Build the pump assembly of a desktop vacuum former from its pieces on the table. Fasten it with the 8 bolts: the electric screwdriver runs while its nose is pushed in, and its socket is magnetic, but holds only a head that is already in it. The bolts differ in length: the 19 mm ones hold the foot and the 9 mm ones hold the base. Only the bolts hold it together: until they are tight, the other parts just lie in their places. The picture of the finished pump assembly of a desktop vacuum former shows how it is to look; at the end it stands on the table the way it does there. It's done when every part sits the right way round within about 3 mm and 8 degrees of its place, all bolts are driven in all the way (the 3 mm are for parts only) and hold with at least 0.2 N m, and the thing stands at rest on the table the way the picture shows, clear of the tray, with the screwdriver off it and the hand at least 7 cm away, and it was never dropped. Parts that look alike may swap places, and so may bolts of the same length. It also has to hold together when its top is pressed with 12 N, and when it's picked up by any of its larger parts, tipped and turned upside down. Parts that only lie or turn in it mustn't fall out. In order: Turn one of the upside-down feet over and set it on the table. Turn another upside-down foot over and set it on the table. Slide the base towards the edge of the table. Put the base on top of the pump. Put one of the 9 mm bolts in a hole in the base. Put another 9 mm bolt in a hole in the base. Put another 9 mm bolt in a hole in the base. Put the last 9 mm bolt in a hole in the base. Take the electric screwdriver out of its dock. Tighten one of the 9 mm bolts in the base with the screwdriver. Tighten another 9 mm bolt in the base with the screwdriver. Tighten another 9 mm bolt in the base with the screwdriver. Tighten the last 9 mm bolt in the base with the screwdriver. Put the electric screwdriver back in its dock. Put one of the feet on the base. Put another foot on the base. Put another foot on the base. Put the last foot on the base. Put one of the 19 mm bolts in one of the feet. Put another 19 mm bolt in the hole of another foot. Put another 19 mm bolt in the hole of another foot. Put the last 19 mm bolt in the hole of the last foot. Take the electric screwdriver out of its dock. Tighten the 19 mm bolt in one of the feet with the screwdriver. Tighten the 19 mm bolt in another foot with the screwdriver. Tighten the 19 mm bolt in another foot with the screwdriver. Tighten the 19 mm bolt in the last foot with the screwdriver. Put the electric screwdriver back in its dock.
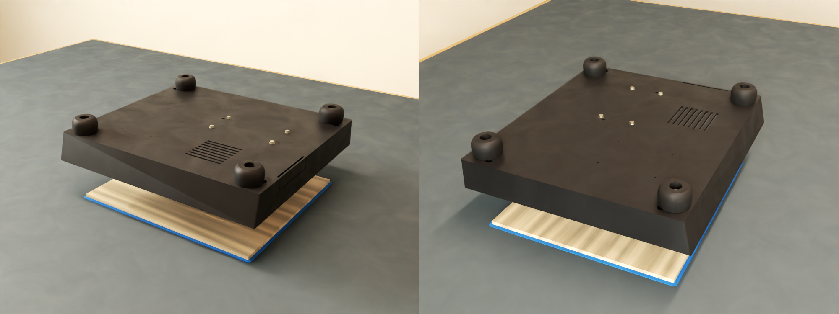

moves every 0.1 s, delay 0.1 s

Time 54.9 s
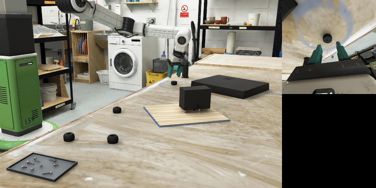C515 R544579653485593534408500461047e476510662

hold
hold
hold
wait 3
R500501500503500502500
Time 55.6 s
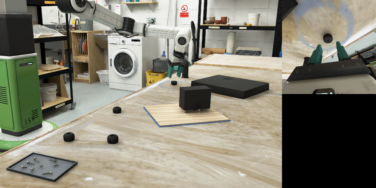C515 R544579653485593535408500460047e476510662

R500505501511501505500
R501512500519501508500
R501518500525500510500e535502461
R501519499524500510500
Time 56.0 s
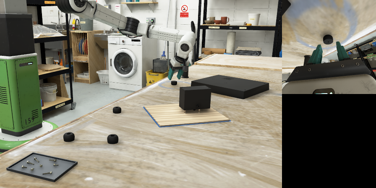C515 R544583654478583551408500461047e482510657

R500514500517500507500
R499508501508500503495
hold
R500501500
